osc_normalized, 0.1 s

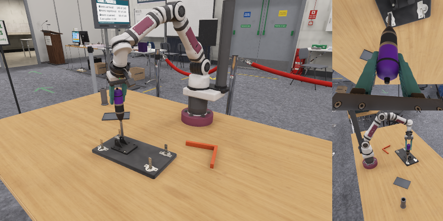R 406 -143 956, -17 -41 -90, 95 -32 -3, 36. Camera 907 504 1232, -73 -57 -38, -62 79 0

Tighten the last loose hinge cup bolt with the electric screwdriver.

[0.000, 0.000, 0.000, 0.000, 0.000, 0.000, 0.35]
